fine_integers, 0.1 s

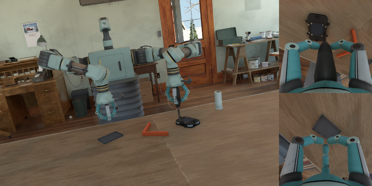R 478 -64 861, 0 0 -100, 61 -79 1, 12, tips 0 -14 133, 12 7 133, -12 7 133. L 497 297 888, 1 1 -100, 91 -41 1, 33, tips 0 24 133, 22 -12 133, -21 -12 133. Base. Camera 1581 8 1247, -97 9 -24, 13 98 -15
47761,-6350,86136,29670,10151,24,1172,0,-1385,13292,1174,706,13270,-1199,728,13270,49672,29749,88784,-26363,-17069,-193,3261,0,2363,13279,2156,-1249,13335,-2117,-1210,13343,0,0,0

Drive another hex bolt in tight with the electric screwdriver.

47840,-6296,86080,29657,10147,-4,1180,0,-1379,13296,1101,692,13238,-1203,739,13264,49483,30053,87953,-26297,-16994,-30,1630,0,1763,12879,1056,-549,12635,-1017,-610,12643,7,1,-1
